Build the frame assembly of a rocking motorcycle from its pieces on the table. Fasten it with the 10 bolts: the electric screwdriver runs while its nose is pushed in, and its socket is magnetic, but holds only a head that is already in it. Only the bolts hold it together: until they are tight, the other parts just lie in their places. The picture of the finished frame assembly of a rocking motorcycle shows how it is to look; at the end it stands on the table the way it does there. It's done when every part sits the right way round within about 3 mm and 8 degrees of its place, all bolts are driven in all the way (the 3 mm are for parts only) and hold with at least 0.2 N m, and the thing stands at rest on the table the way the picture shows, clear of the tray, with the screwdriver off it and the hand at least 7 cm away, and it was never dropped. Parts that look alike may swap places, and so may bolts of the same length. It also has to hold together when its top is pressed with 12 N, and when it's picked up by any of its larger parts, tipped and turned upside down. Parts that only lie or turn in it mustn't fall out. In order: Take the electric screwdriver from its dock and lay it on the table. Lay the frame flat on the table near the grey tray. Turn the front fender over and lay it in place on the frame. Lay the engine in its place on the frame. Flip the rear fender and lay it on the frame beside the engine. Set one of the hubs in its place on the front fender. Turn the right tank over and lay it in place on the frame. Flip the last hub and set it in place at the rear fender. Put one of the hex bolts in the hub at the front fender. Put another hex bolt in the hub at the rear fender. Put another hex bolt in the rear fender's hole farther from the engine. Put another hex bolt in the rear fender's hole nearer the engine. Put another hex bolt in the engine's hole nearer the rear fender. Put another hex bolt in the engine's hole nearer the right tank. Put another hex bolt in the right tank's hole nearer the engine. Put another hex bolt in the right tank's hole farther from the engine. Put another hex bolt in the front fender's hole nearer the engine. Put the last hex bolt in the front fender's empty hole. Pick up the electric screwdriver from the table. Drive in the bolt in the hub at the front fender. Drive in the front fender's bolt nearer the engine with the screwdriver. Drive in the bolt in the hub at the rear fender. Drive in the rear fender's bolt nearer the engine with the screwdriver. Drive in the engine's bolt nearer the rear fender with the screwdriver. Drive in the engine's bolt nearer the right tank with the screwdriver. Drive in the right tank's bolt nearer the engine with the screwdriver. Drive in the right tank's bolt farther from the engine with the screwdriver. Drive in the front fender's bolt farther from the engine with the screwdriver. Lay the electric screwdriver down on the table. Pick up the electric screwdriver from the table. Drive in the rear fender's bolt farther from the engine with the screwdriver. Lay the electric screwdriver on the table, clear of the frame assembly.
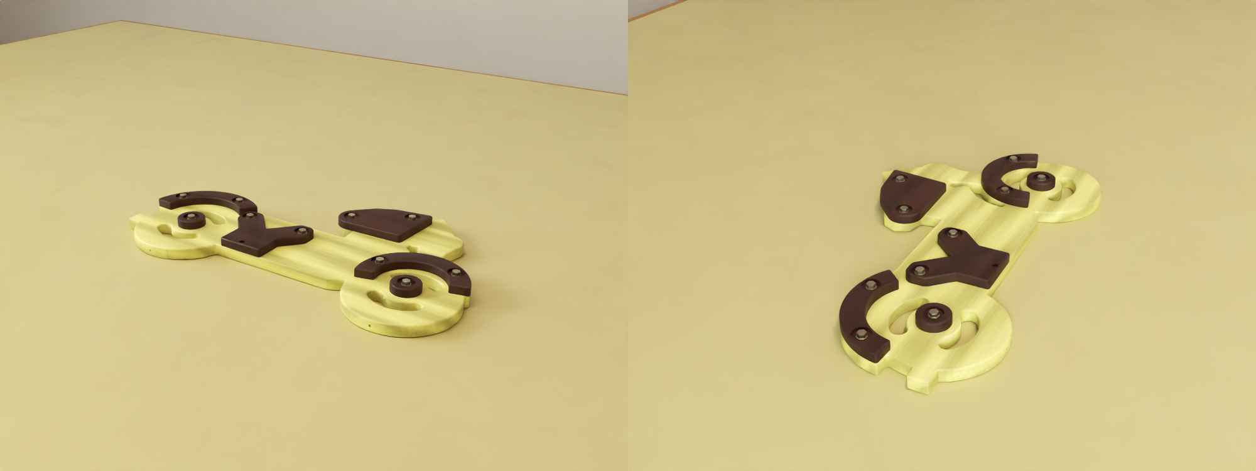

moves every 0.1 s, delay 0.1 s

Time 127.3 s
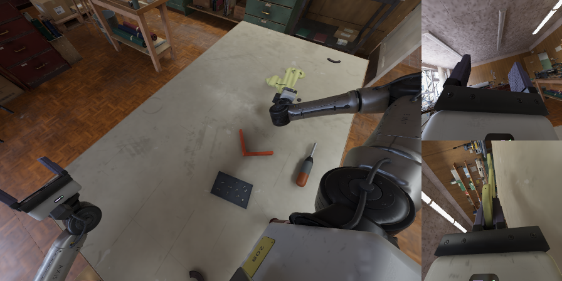C562 R593623382546513588496599488009e634566316 L393577272461423551536538585074e399614168 E455562

Le490507502
Re498496500
hold
hold
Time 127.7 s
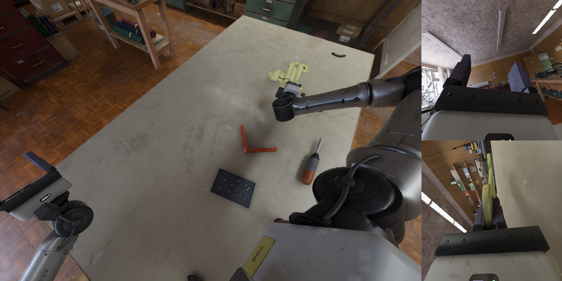C562 R593615382546513588496599488009e633559316 L393569272461423551536538585074e396609169 E455562

hold
hold
hold
R500500500
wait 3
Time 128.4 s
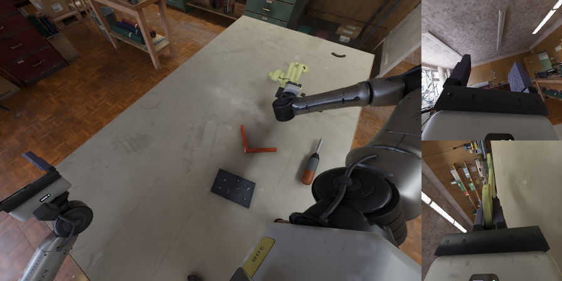C562 R593615382546513588496599488009e633559316 L393570272461423551536538585074e396610169 E455562

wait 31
R504499503
R509499507500500500500
R520499515499501501500
R531498522499502501500 L500500501
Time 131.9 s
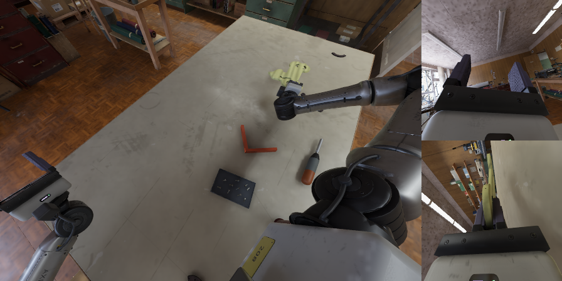C562 R596615384546513588495599487009e634559315 L393570272461423551536538585074e396610169 E455562

R539497528499503501500
R543497530498503501500
R544497531498502502500 L500500500
R544498531498502502500
